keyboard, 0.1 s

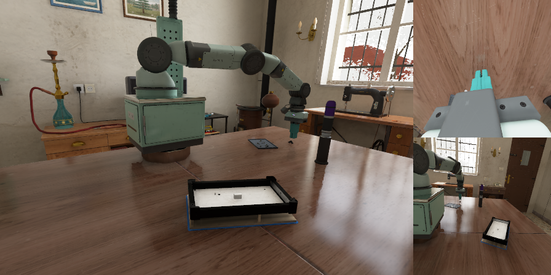R 441 270 1045, -1 100 0, 64 0 -77, 3. Camera 307, 0 27 96, 100 -2 0

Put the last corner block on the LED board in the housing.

> f4 z3
